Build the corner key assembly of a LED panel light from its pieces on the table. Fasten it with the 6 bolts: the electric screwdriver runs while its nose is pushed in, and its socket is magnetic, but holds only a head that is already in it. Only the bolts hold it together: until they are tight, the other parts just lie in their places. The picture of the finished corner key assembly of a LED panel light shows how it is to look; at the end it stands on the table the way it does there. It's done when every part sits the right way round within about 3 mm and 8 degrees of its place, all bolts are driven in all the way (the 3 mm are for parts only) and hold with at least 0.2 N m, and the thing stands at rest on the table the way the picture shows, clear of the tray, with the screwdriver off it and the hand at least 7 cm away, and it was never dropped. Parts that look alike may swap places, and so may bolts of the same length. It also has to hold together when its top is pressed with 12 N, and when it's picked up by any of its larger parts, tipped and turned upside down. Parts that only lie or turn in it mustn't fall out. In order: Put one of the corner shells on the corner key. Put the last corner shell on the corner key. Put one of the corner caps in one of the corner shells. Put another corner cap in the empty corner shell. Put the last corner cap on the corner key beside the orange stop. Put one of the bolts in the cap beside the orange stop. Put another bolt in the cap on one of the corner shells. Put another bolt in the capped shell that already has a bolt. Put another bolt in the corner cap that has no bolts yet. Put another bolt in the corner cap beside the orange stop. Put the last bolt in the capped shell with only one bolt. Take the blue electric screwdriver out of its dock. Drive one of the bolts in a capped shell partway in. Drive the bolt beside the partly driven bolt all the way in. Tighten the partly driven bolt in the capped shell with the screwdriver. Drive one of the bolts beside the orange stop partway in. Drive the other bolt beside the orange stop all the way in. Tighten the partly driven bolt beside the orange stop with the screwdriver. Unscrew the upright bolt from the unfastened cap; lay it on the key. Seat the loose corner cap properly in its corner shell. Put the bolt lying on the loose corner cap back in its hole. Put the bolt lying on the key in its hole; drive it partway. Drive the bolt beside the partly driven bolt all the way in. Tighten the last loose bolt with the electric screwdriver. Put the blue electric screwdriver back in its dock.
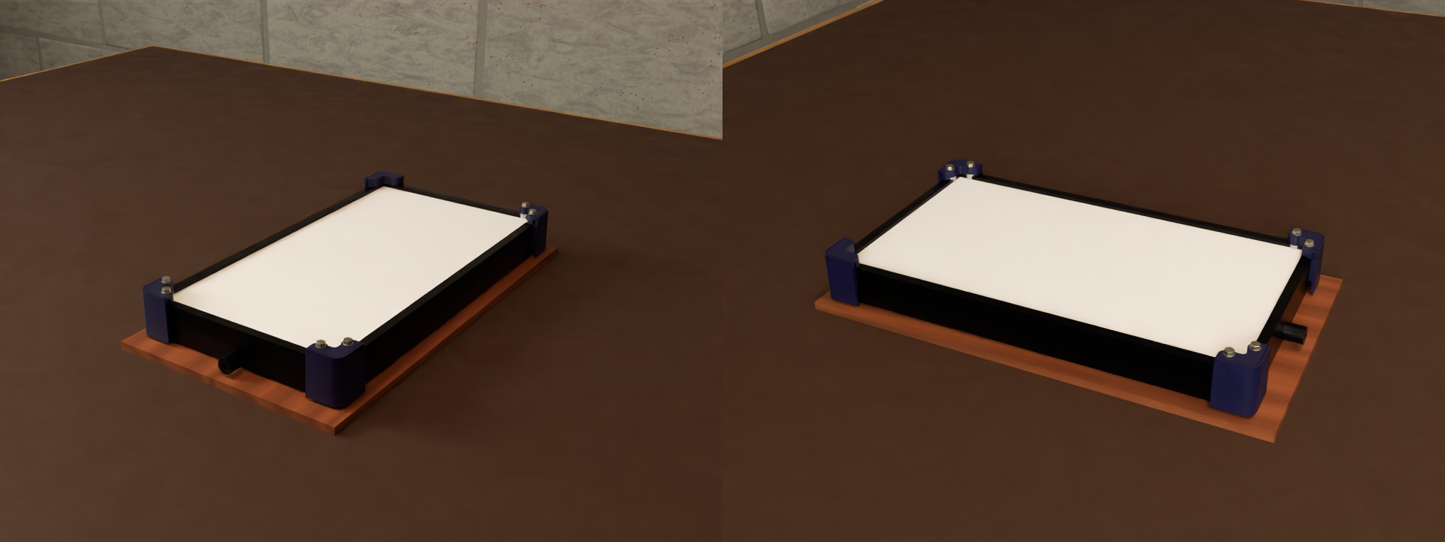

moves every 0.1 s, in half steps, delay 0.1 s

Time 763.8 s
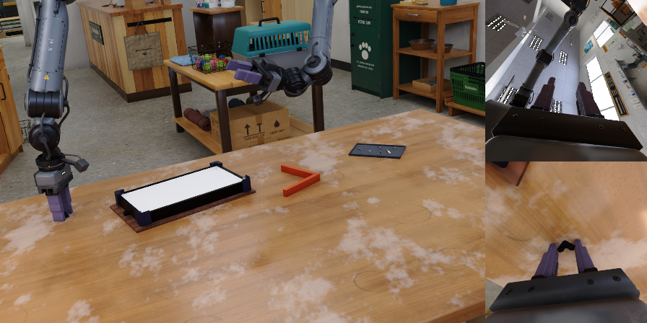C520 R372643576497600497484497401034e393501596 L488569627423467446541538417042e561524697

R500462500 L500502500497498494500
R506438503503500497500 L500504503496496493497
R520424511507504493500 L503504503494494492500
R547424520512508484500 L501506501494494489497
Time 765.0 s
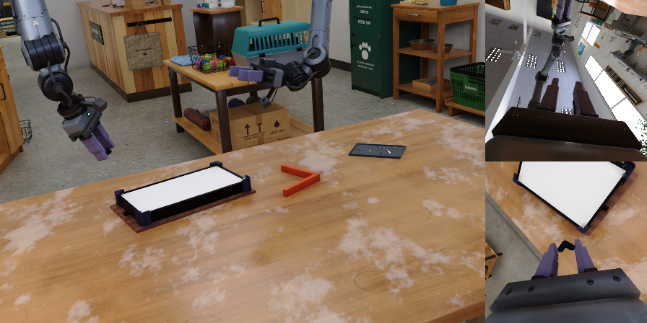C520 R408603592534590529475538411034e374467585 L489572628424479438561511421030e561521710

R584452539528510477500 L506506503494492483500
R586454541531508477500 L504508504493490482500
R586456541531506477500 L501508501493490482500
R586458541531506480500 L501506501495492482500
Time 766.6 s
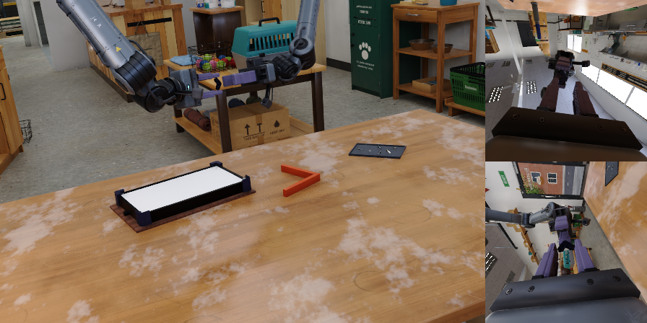C520 R478574622569511572504598480034e397498584 L485575623430495429571482432030e554520717

hold
L499500499
L499500499
hold
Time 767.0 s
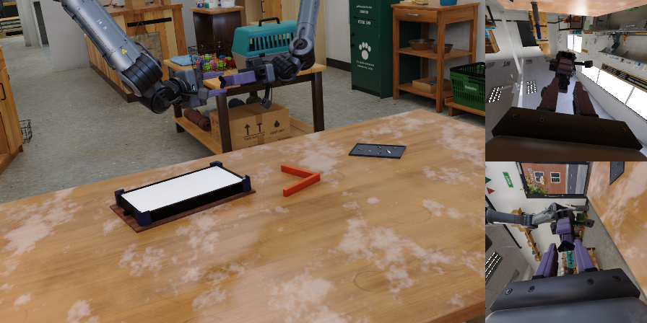C520 R479574622568510572505598482034e397498585 L484575622430495429571482432030e554520717

hold
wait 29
L497500497
L491498492
L486496489
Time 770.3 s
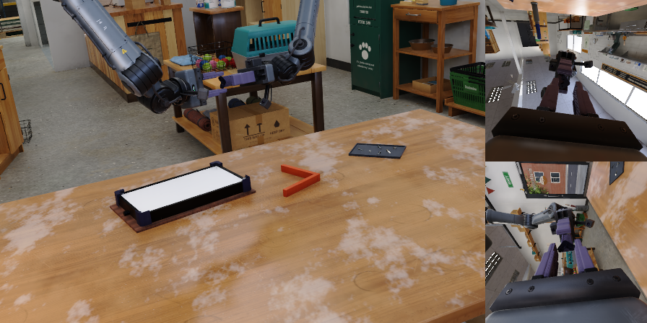C520 R479574622568510572505598482034e397498585 L483575622430495429571482432030e554520716

L487498490
L491500495
L494500497
L497500497
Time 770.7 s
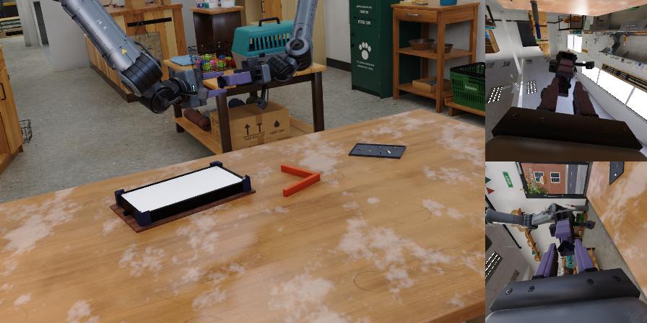C520 R479574622568510572505598482034e397498585 L481574620430495429571482432030e552520715

hold
hold
L500500500499500499497
hold
hold
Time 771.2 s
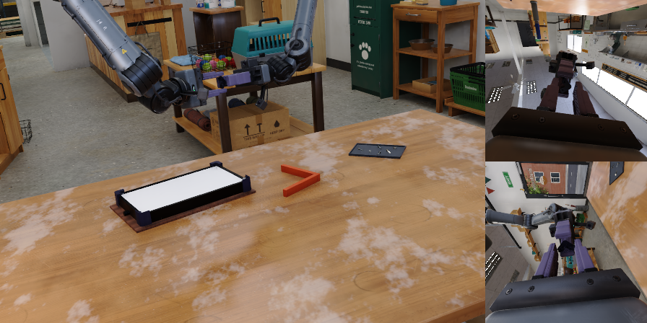C520 R479574622568510572505598482034e397498585 L481574620430495429571481432030e552520715

L500500500500500500497
hold
L500500500500500500497
hold
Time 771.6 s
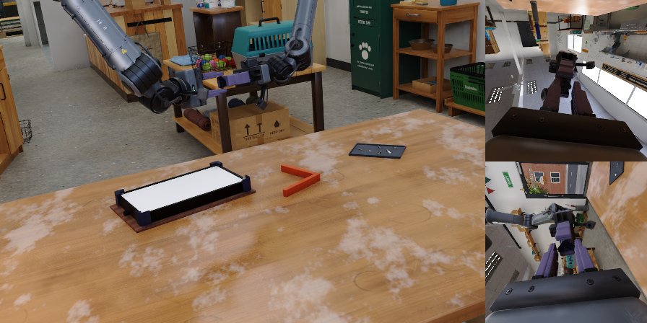C520 R479574622568510572505598482034e397498585 L481575620430495429571481432021e552520715

L500500500500500500497
hold
L500500500500500500497
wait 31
B500500498
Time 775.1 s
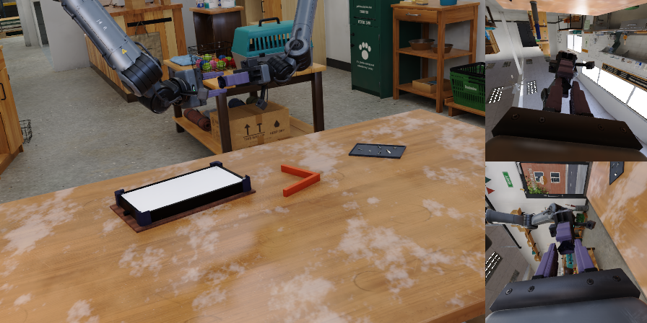C520 R479574622568510572505598482034e397498585 L481575620430495429571481432019e552520715

B501501493
B501501486
B502501479
B503502473
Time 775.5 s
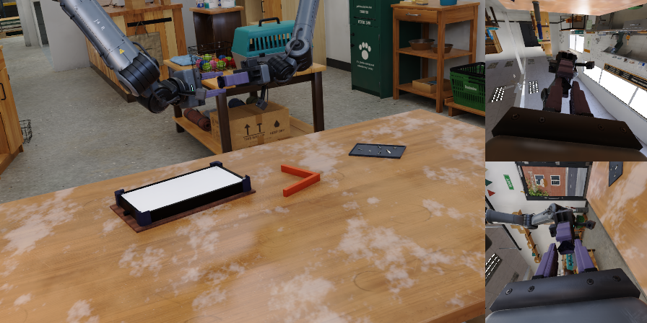C520 R478574623571510569504598482034e394498588 L480575620427495431568481429019e555520712

B503503466
B503503460
B504503455
B505503450
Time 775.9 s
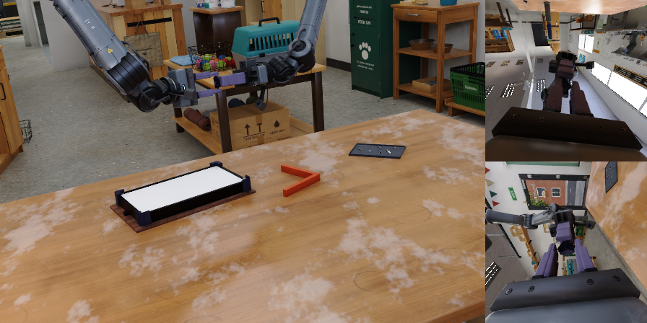C520 R475574624579510560502598481034e388498600 L476575621420495441559481422019e562520704

B506504444
B506504439
B506505435
B507505431
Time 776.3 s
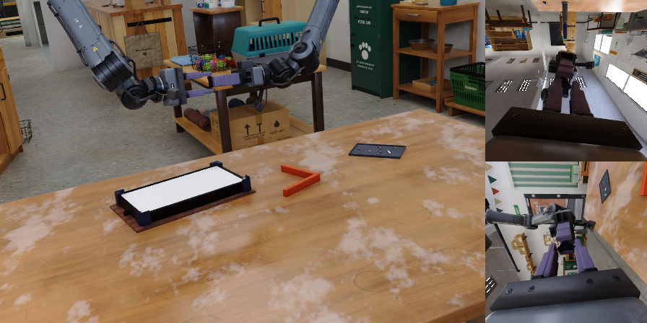C520 R471574626589510545498598481034e381498619 L472575623410495456544481412019e571520689

B507505427
B507505424
B508505422
B508505420
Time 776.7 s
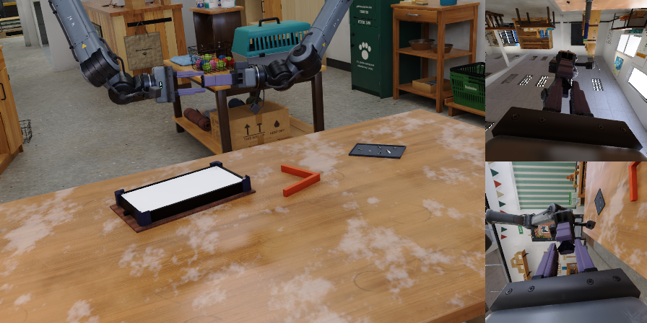C520 R466574631597510523494598482034e377498644 L466575628402495478522481404019e578520668

B508505419
B508506418
B508506417
B508506417
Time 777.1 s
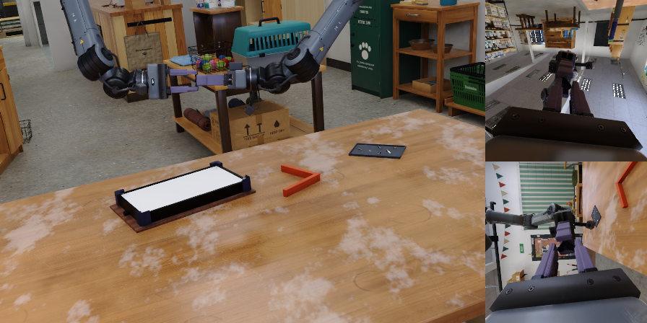C520 R462574636599510498489598484034e379498672 L462575633400495504497481402019e580520645

B508505418
B508505419
B508505420
B508505423
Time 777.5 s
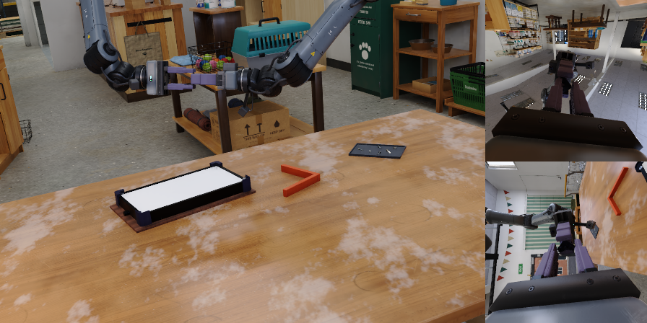C520 R460574643596510473486598488034e388498698 L458575640404495528473481406019e576520621

B507505426
B507505429
B506505433
B506505437
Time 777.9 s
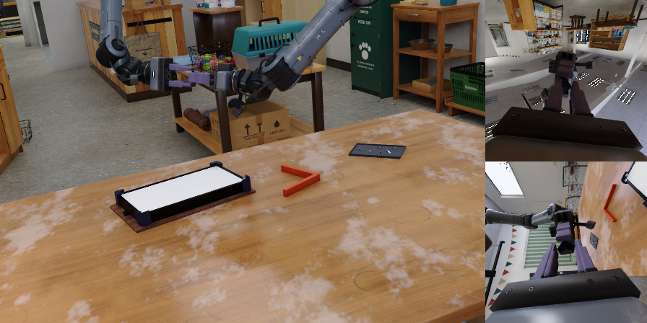C520 R459574649587510453483598491034e402498719 L457575647413495549453481414019e568520603

B506504441
B505504446
B504503452
B504503458
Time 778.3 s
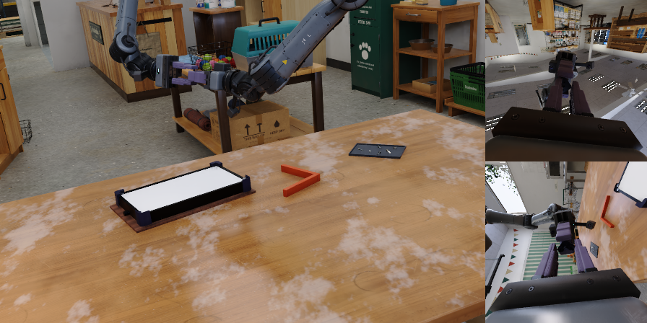C520 R460574653578510439482598494034e415498732 L458575651422495563439481423019e559520590

B504503463
R499500499 B503502469
B502501476
B502501482
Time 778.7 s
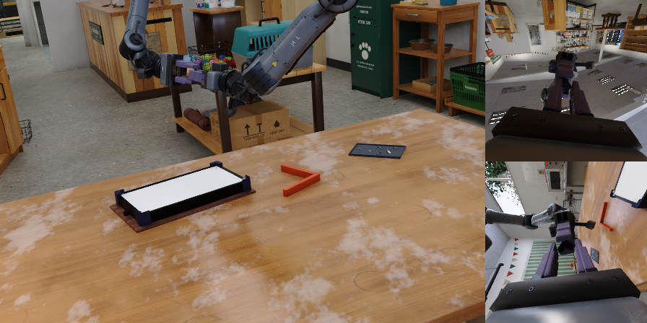C520 R460574656572510431482598496034e423498738 L458575654429495570432481429019e552520583

B501501489
B500501495
hold
hold
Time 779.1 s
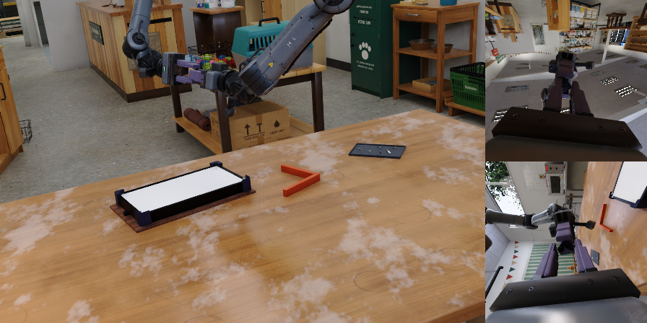C520 R461574657570510430482598496034e425498740 L458575655430495571430481431019e551520581

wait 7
R500500500 L500500500
hold
hold
hold
R500500500500500500508
hold
hold
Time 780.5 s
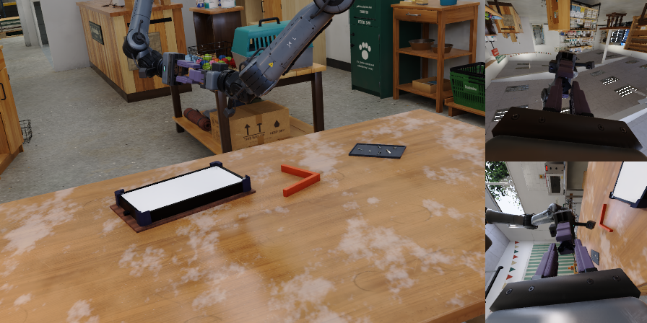C520 R461574657570510430482598496034e425498740 L458575655430495572430481431019e551520581

hold
hold
R496500504 L507502493
R490500513 L518504478499500499500
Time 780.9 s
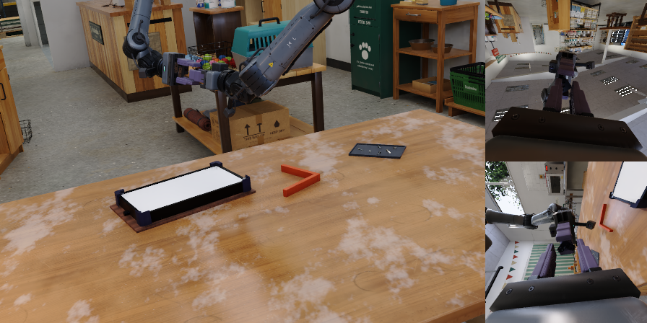C520 R460574657570510430482598496042e425498740 L459575654430495572430481431019e551520581

R482498522 L515510459493500493500
R474494527 L500520442484500488500
R468494530 L486526434477500481500
R467494532 L479530430475500476500
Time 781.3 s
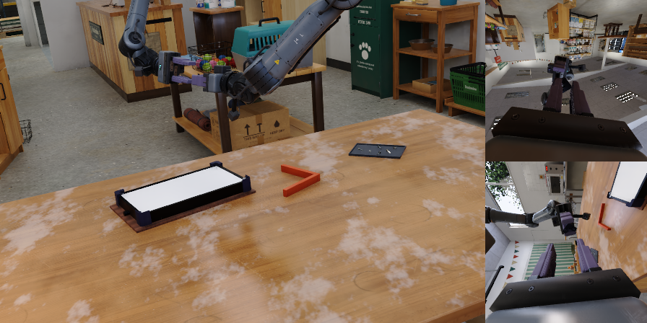C520 R455573663570510430481598496042e422495741 L459578643431509571428480433019e557518575

R472496529 L476532430475498474500
R479498519 L472534428475496474500
R489500509 L473536427475494474500
R497502503 L474534428475492474500
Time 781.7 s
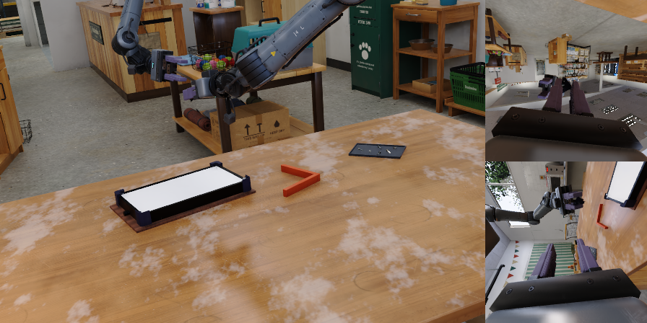C520 R450573667570510430482598496042e420493741 L453586627434536565426482435019e558516570

L476534427477490472500
R500500500 L476534424478490471500
L474532426480488472500
L475528431480486472500
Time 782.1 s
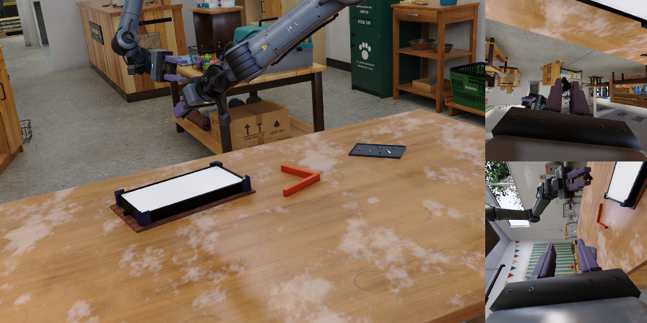C520 R450573667571510430482598496042e420493740 L449592613439557554428486432019e557517566

L475526431481486471500
L473524430482486472500
L474524428482484472500
L479528430482482472500
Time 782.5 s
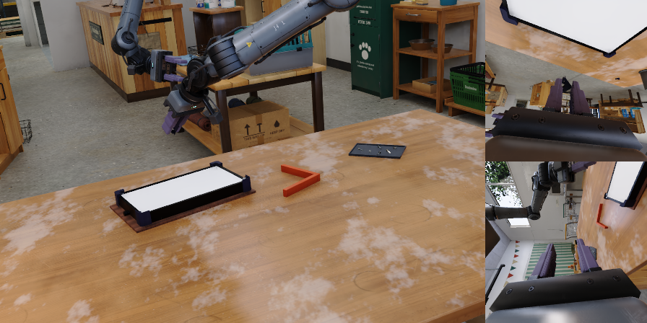C520 R450573667571510430482598496042e420493740 L442599595449578536434492425019e549519563

L479526433485482472500
L477522431485480472500e456512502
L477522431485480472500
L479524435487480473500
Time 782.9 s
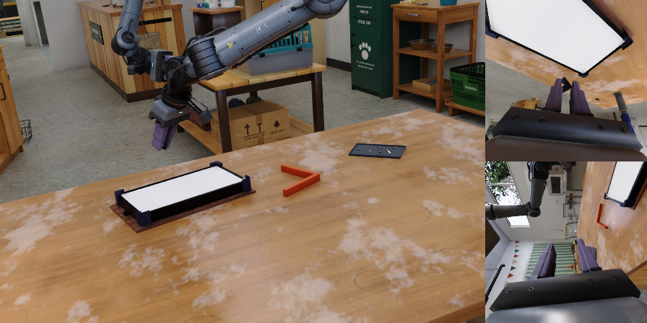C520 R450573667571510430482598496042e420493740 L437604580463591520445496417019e539521563

L477522434487478473500
L480522434488478472500
L480522434490478473500
L477522434490478473500
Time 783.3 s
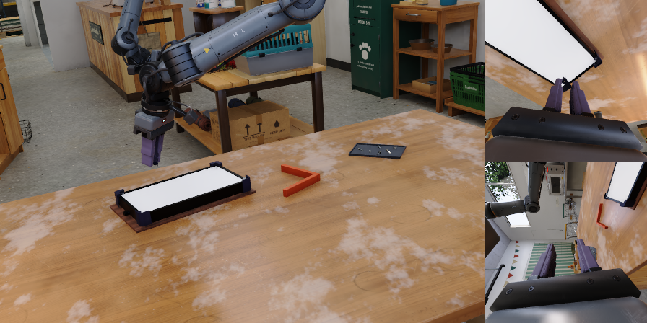C520 R450573667571510430482598496042e420493740 L433610565481598507459498409019e525523562

L479528435490476473500
L480538437491476475500
L488550449495482479500
L492560468497490486500
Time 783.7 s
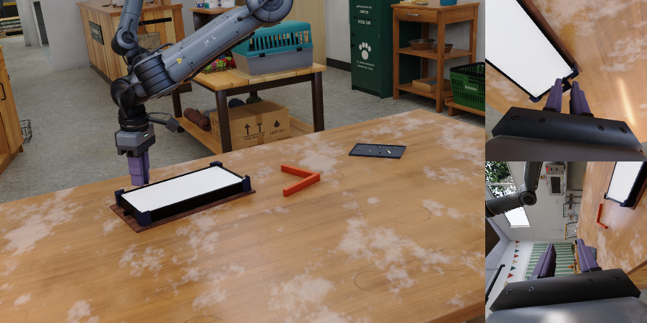C520 R450573667571510430482598496042e420493740 L429618552499600500474500403019e507521561

L495556485497494494500
L497540494
L501524499
L501514499
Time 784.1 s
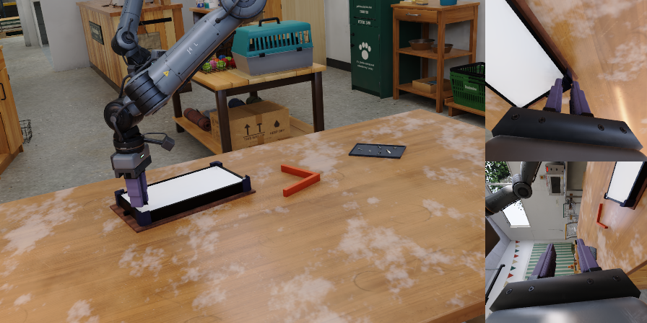C520 R450573667571510430482598496042e420493740 L428628550501600499477499403019e498519561

L501508499
hold
hold
L500500500499500499500
hold
